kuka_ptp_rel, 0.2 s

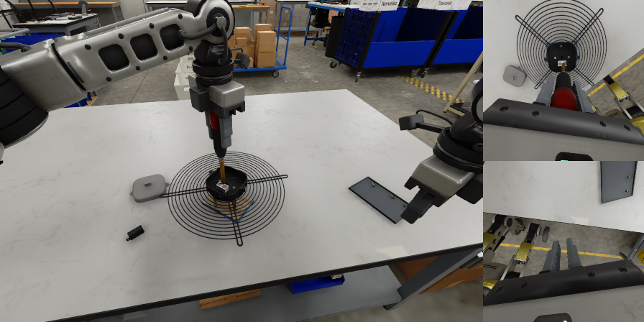R joints 80 74 -71 124 -87 99 20, 348 -301 942, -1 0 -100, 50 -87 0, 14. L joints 95 15 -80 75 -88 101 11, 500 46 998, 1 -1 -100, -76 -65 0, 35. Torso joints 362. Base. Head 0 40. Camera 125 0 1245, 77 0 -64, 0 -100 0

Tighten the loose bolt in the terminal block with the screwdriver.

L: PTP_REL {A1 -0.01, A2 -0.27, A3 0.02, A4 0.04, A5 0.04, A6 0.00, A7 -0.75}
L: GRIP(24.7)
